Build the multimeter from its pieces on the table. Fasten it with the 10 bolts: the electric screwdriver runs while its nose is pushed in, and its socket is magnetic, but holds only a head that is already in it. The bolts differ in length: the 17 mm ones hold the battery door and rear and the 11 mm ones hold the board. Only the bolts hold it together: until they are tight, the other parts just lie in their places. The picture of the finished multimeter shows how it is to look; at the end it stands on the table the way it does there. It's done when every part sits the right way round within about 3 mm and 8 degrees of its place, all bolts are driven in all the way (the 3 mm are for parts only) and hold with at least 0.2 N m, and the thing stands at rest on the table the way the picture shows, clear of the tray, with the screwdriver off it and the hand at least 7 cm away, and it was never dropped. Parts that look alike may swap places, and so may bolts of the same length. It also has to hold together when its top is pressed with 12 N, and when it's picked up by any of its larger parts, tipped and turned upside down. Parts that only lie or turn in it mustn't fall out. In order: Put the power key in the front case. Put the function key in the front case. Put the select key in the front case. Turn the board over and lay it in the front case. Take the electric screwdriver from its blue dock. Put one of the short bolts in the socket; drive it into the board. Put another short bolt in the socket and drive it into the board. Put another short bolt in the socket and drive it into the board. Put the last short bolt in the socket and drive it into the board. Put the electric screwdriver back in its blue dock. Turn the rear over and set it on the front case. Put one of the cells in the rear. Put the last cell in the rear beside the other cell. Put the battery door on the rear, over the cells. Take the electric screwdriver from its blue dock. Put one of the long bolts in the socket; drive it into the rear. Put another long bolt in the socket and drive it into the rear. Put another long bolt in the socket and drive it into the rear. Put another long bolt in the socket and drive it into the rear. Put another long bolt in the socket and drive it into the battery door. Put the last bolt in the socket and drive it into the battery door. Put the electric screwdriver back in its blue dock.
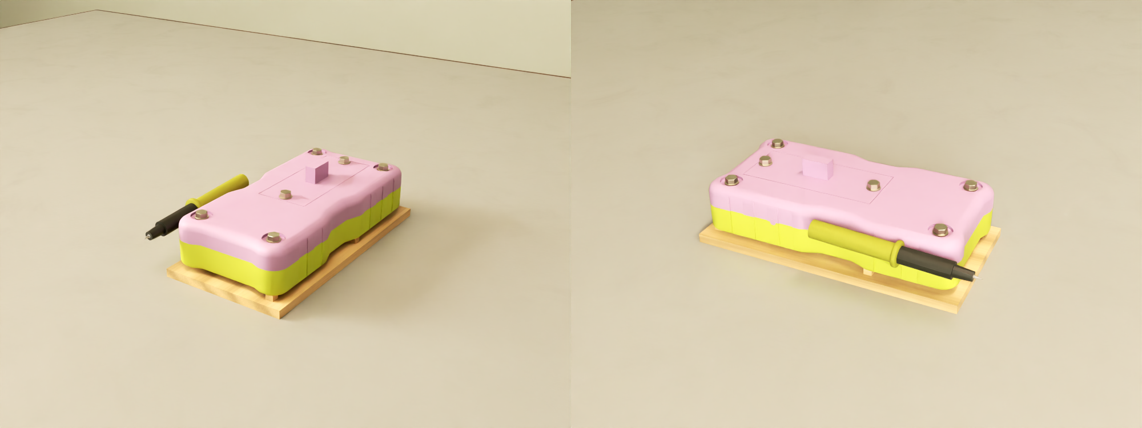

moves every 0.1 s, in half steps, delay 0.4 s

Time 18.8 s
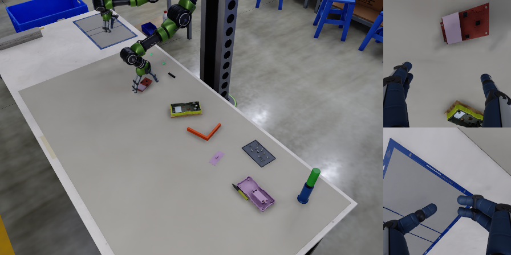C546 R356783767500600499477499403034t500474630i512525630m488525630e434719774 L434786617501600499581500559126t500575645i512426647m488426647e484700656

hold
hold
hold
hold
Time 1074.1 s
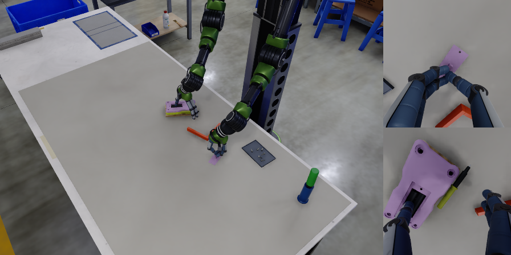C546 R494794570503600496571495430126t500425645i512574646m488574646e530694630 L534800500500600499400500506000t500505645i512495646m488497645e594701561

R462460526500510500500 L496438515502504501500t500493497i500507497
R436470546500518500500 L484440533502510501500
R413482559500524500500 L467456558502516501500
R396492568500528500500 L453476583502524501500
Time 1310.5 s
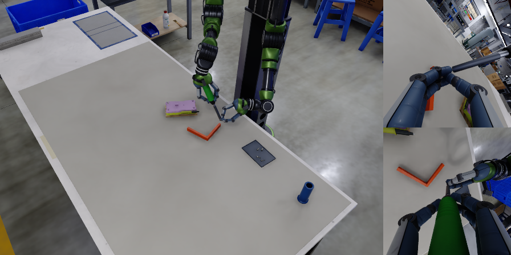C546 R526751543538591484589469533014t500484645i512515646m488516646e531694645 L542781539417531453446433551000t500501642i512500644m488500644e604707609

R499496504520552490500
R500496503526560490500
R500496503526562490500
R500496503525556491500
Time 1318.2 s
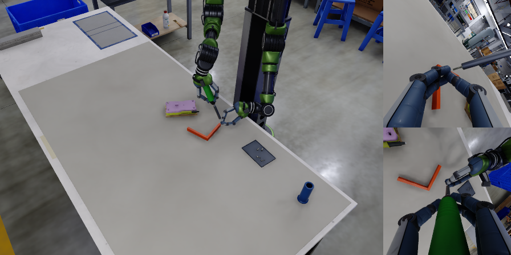C546 R526751543538591484592462505014t500484645i512515646m488516646e531691639 L543785539417531453446433551000t500503644i512498646m488497646e604707602

hold
Lt500499500
Lt500501500
Lm500501499
hold
R499492504 Lt500499500m500502499
R498488506 Lt500498499i500501500
R492484514500502503500 L500498503498502499500
R483482525503504505500 L496498505494504498500t500499500
R469490549507512513500 L485500513481510495500t500501500i500499500m500500499
R459500572512518520500 L470502522467518490500t500505501i500495501m500497500
R449512595517524526500 L455504531453528486500t500508501i500492501m500494500
R443516602519526530500 L446504536442536483500
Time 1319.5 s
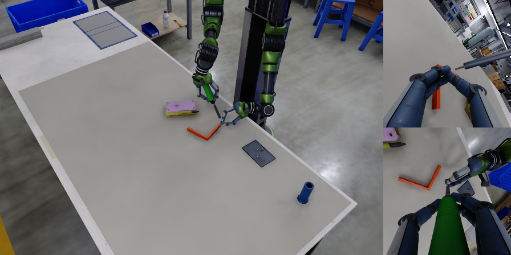C546 R526750544537591484593463504014t500484645i512515646m488516646e531692640 L543786539417531453446434552000t500503644i512498646m488496646e604707602

R440520606523528533500 L440504537436540481500
R441524601523526533500 L438504537434540481500
R448532589521524529500 L436502536434540481500
R460538573516520522500 L435502538434540481500
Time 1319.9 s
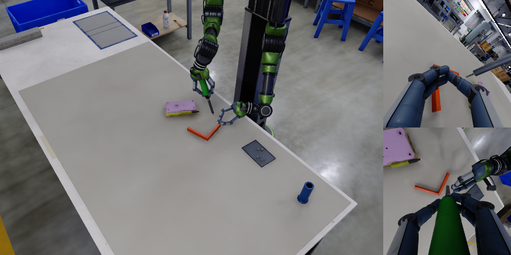C546 R517751559522597489597477489014t500484645i512515646m488516646e531697649 L537786543413526458451453573000t500509645i512492647m488492646e603707598

R475538549510514516500 L432504538435540479500
R486532527 L430506537435540479500
R494520511 L432504538435540479500
R499508504 L438502537438538482500
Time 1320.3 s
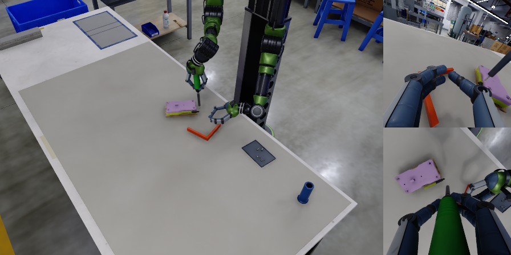C546 R508755573506600497596494474014t500484645i512515646m488516646e532700656 L527787549408522469465487593004t500511645i512490647m488490646e601707597

L451500533448530485500
L465498526463522489500
L480496515479512494500
hold
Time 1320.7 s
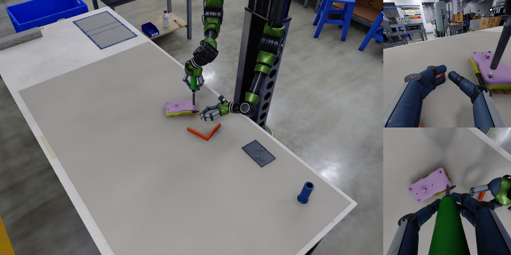C546 R505761578500600501595500470014t500484645i512515646m488516646e532701658 L515788555404523482489528595004t500511645i512490647m488490646e600707599

hold
hold
hold
hold
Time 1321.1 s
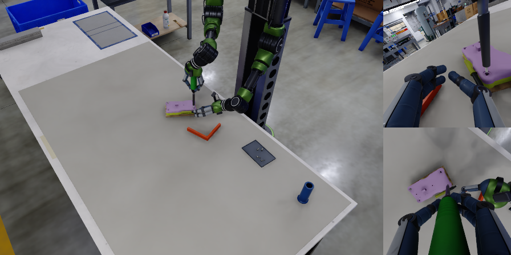C546 R505761578500600501595500470014t500484645i512515646m488516646e532701658 L509788559404526489503548588004t500511645i512490647m488490646e601707600

hold
hold
hold
hold
hold
hold
hold
hold
hold
hold
hold
Rm500478490
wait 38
R502500501
R502502501
R504504501
hold
hold
R500498503
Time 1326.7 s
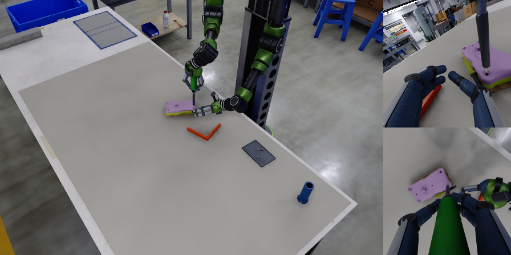C546 R505761578500600501595500470014t500484645i512515646m488516646e532701657 L509788559404526489503548587004t500511645i512490647m488490646e601707600

hold
hold
hold
hold
hold
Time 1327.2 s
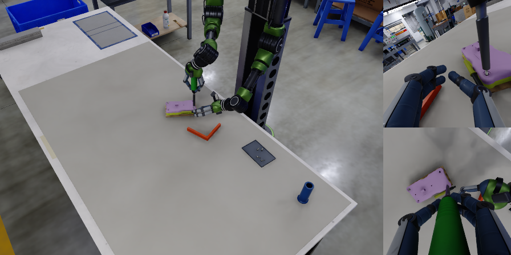C546 R505762578501600501595500470014t500484645i512515646m488516646e532701657 L509788559404526489503548587004t500511645i512490647m488490646e601707600

R500498503
hold
R500500503
R500500503
R500500503
hold
R500500500
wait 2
R502498501
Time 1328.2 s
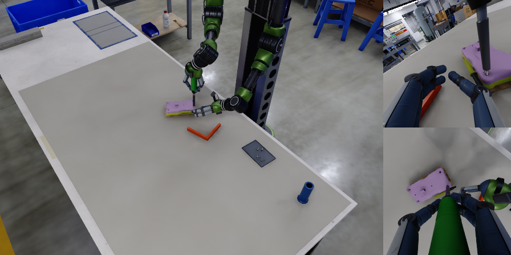C546 R505763578501600501595500470014t500484645i512515646m488516646e532701657 L509788559404526489503548587004t500511645i512490647m488490646e601707600

R503498502
R503500502
hold
R502500504
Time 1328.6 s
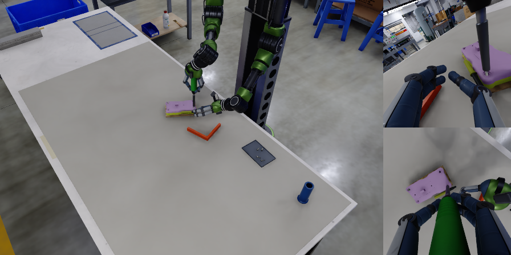C546 R505763577501600501595500470014t500484645i512515646m488516646e532700657 L509788559404526489503548587004t500511645i512490647m488490646e601707600

R501500506
hold
hold
R499498504
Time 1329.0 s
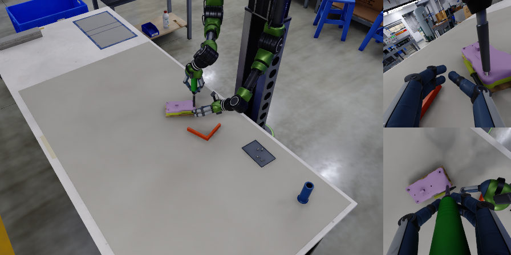C546 R506763577500600501595500470014t500484645i512515646m488516646e532701657 L509788559404526489503548587004t500511645i512490647m488490646e601707600

R498500503
hold
R499498502
hold
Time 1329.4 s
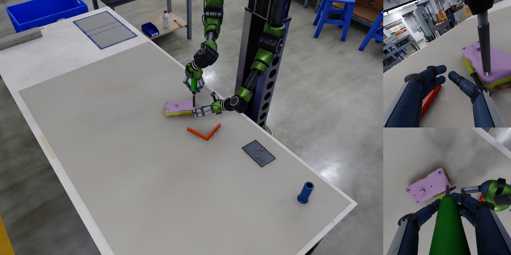C546 R506764578500600501595500470014t500484645i512515646m488516646e532701658 L509788559404526489503548587004t500511645i512490647m488490646e601707600

R502498501
hold
hold
hold
hold
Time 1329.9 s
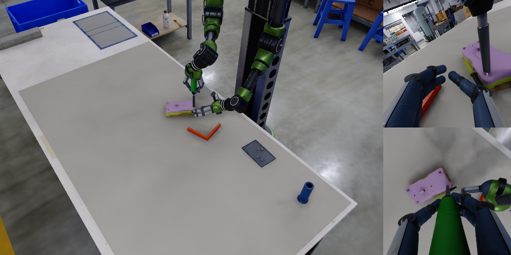C546 R505764578501600501595500470014t500484645i512515646m488516646e532701657 L509788559404526489503548587004t500511645i512490647m488490646e601707600

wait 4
R502498501
R502500501
R502502501
R502502504
R502504504
R502504504
R500496503
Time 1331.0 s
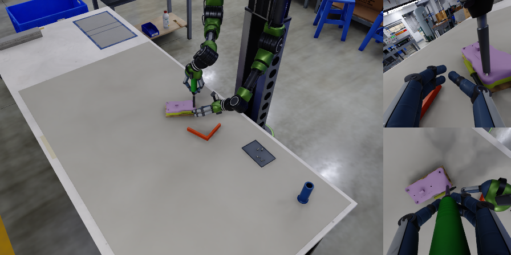C546 R505765577500600501595500470014t500484645i512515646m488516646e532701657 L509788559404526489503548587004t500511645i512490647m488490646e601707600

hold
hold
hold
hold
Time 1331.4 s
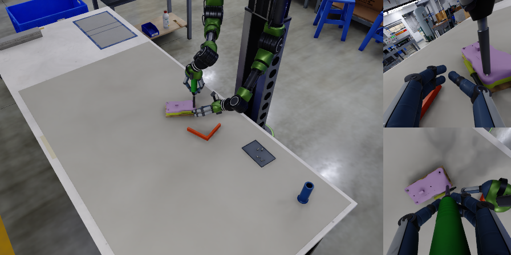C546 R506765578500600501595500470014t500484645i512514645m488516646e532701657 L509788559404526489503548587004t500511645i512490647m488490646e601707600

hold
hold
R500498503
R500504503
R500512503
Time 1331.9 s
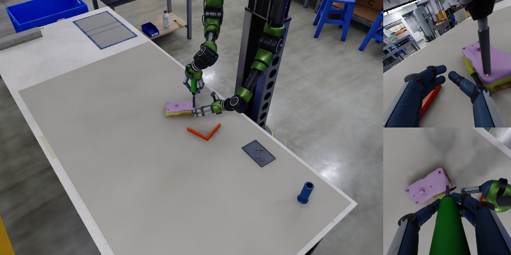C546 R506765578500600501595500470014t500484645i512515646m488516646e532701657 L509788559404526489503548587004t500511645i512490647m488490646e601707600

R500520503
R500520503i500483493
R500512503
hold
Rm500477489
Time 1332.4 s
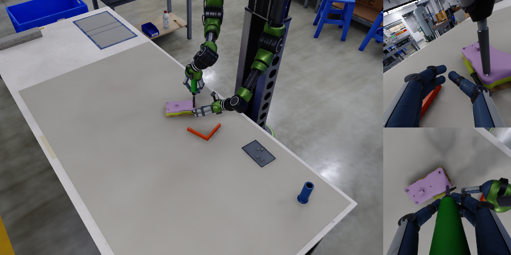C546 R505766578500600501595500470014t500484645i512514645m488516646e532700657 L509788559404526489503548587004t500511645i512490647m488490646e601707600

hold
hold
hold
hold
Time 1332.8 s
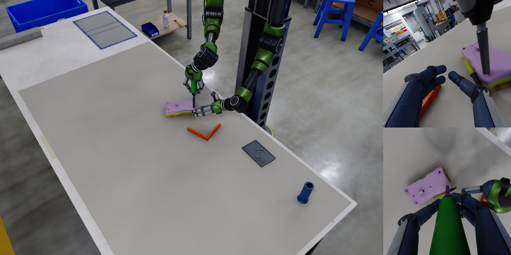C546 R505766577500600501595500470014t500484645i512514645m488516645e532700656 L509788559404526489503548587004t500511645i512490647m488490646e600707600

hold
hold
R502510504
hold
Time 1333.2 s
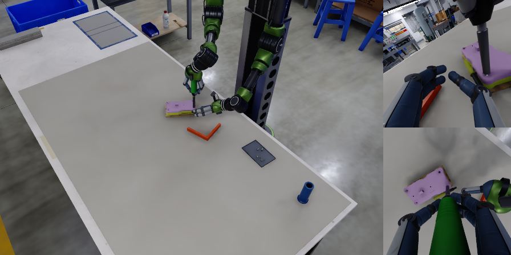C546 R505766577501600501595500470014t500484645i512514645m488516645e532700656 L509788559404526489503548587004t500511645i512490647m488490646e601707600

R502510504
hold
hold
R502510504
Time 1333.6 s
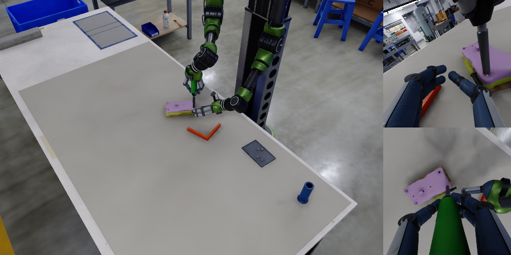C546 R505767577500600501595500470014t500484645i512514645m488516645e532700656 L509788559404526489503548587004t500511645i512490647m488490646e601707600

hold
hold
R501510506
hold
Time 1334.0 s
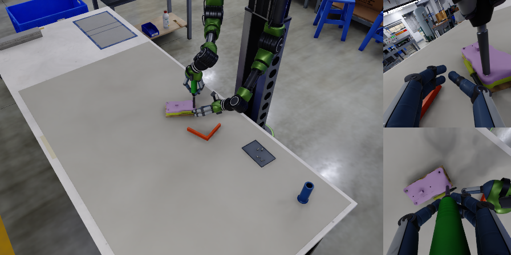C546 R505767577500600501595500470014t500484645i512514645m488516645e532700656 L509788559404526489503548587004t500511645i512490647m488490646e601707600

hold
R502510504
hold
R502510504
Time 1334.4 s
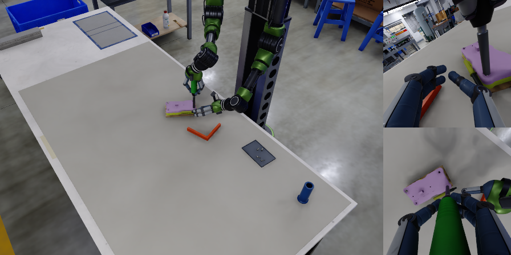C546 R505767577500600501595500470014t500484645i512514645m488516645e532700656 L509788559404526489503548587004t500511645i512490647m488490646e601707600

hold
hold
R500510503
hold
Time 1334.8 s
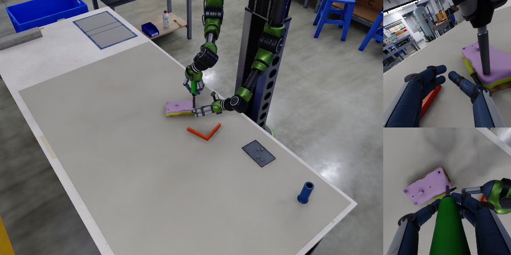C546 R506767577500600501595500470014t500484645i512514645m488515645e532700656 L509788559404526489503548587004t500511645i512490647m488490646e601707600

R501510506
R501510506
hold
hold
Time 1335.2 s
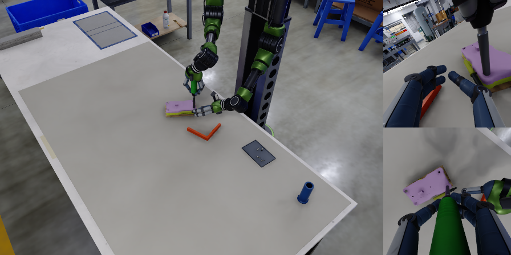C546 R505767577500600501595500470014t500484645i512514645m488516645e532700656 L509788559404526489503548587004t500511645i512490647m488490646e601707600

R502510504
hold
R502512504
hold
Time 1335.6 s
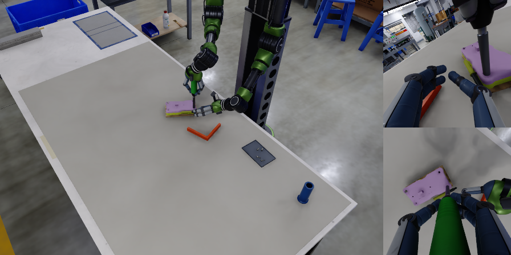C546 R505767577500600501595500470014t500484645i512514645m488516645e532700656 L509788559404526489503548587004t500511645i512490647m488490646e601707600

hold
hold
hold
hold
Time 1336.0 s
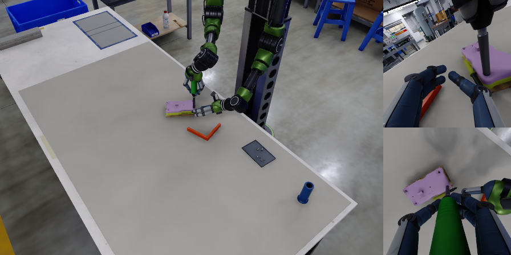C546 R506768577500600501595500470014t500484645i512514645m488515645e532700656 L509788559404526489503548587004t500511645i512490647m488490646e601707600

hold
hold
hold
hold
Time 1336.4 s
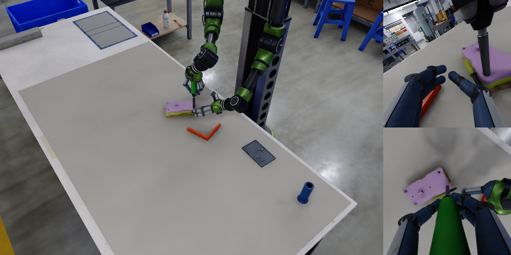C546 R505768577500600501595500470014t500484645i512514645m488515645e532700656 L509788559404526489503548587004t500511645i512490647m488490646e600707600

hold
hold
R502510504
hold
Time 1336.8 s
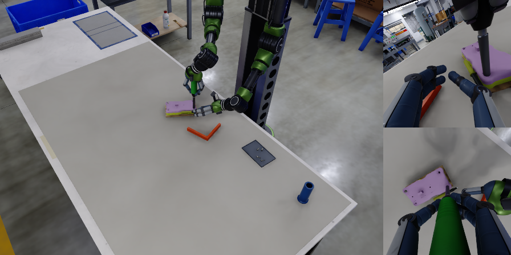C546 R505768577500600501596500470014t500484645i512514645m488516645e532700656 L509788559404526489503548587004t500511645i512490647m488490646e601707600

R501512506
hold
hold
hold
hold
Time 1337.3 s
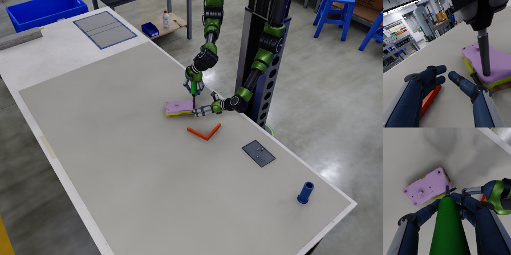C546 R505768577500600501595500470014t500484645i512514645m488516645e532700656 L509788559404526489503548587004t500511645i512490647m488490646e601707600

hold
hold
hold
hold
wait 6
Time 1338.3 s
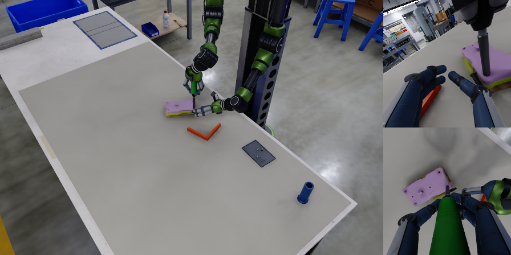C546 R505768577500600501595500470014t500484645i512514645m488516645e532700656 L509788559404526489503548587004t500511645i512490647m488490646e600707600

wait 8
R502510504t500521491i500486494m500479491
R502506504t500517493i500489495m500482492
R502504504t500514495i500491497m500484494
Rt500512496i500492497m500486494
Rt500511497i500493498m500487495
Rt500510497i500494498m500488495
hold
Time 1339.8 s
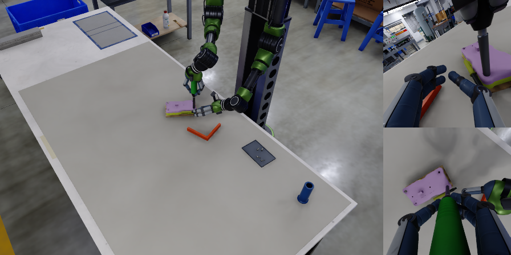C546 R505768577500600501595500470014t500484645i512515645m488516646e532700656 L509788559404526489503548587004t500511645i512490647m488490646e601707600

Rt500510497m500489496
Rt500509497i500495498
hold
hold
hold
Rm500490496
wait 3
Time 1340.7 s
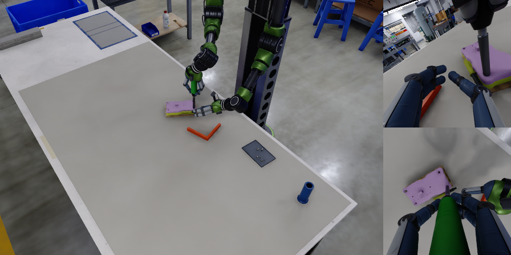C546 R506768577500600501595500470015t500483645i512515645m488516646e532700657 L509788559404526489503548587004t500511645i512490647m488490646e601707600

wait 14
Ri500496499
hold
hold
hold
hold
hold
hold
hold
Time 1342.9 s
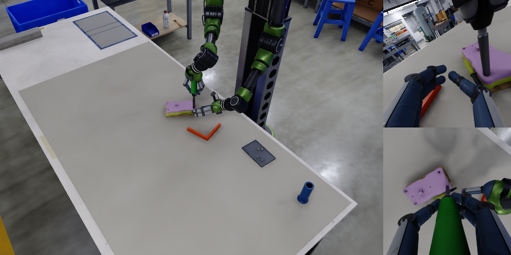C546 R506768577500600501595500470016t500483645i512515646m488516646e532700657 L509788559404526489503548587004t500511645i512490647m488490646e601707600

hold
L503498505
L511498511501498498500
L526498525501494496500
Rm500490497 L545498546502488491500
L558496568504482488500
L561492588506474482500
L546488597507470478500
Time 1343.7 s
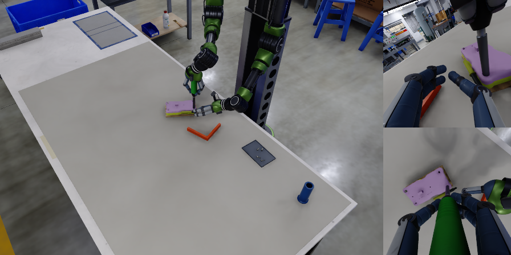C546 R505768577500600501595500470016t500483645i512515646m488516646e532700657 L509788560404526489503548588004t500511645i512490647m488490646e603707602

L517486595507468478500
L489486585507468478500
L460488573508468481500
L436488562508470481500
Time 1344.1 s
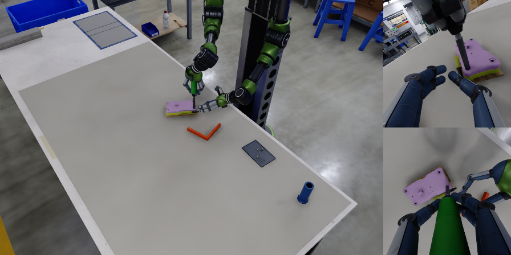C546 R506768577500600501595500470016t500483645i512515646m488516646e532700656 L519788571409535479497546589004t500511645i512490647m488490646e618705619

L422492551508474483500
L418498537507480488500
L433506521505486491500
L456512511504492495500
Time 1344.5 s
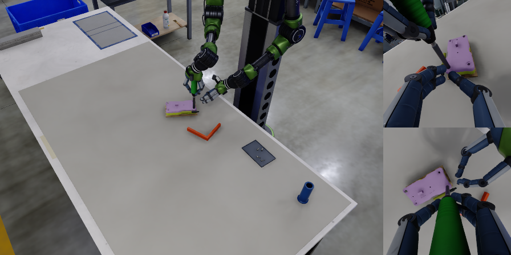C546 R506767577500600500595500470016t500483645i512515646m488516646e532700656 L517786585420548463486544589004t500511645i512490647m488490646e631703612

L479512504502496497500
L493508502
hold
hold
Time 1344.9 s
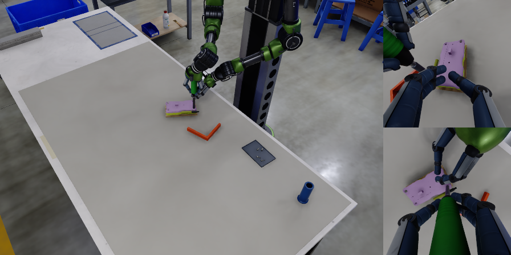C546 R505768577500600501595500470016t500483645i512515646m488516646e532700656 L504786591429555456478542588004t500511645i512490647m488490646e621705606

hold
hold
hold
L502500501
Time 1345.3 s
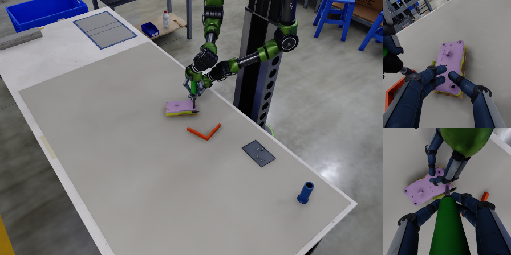C546 R506768577500600501595500470016t500483645i512515646m488516646e532700656 L502787591430556456478542588004t500511645i512490647m488490646e620706605

L502506501
L502510501
L499512502
L497512500
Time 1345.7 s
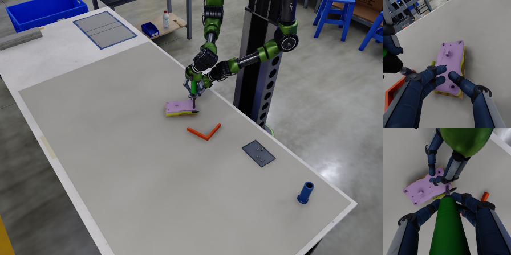C546 R505768577500600501595500470016t500483645i512515646m488516646e532700656 L502787591430556456478542588004t500511645i512490647m488490646e620706605

L497512500
L498512499
hold
L502506501
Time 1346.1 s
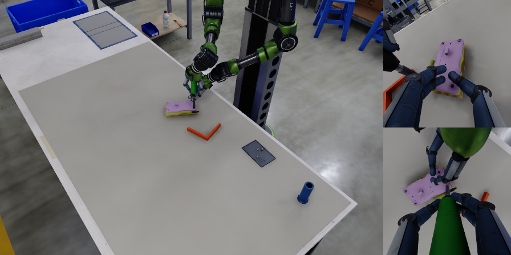C546 R505768577500600501595500470016t500483645i512515646m488516646e532700656 L502789591430556456478542588004t500511645i512490647m488490646e619706605

L502504501
L500506503
L499506502
L499506502
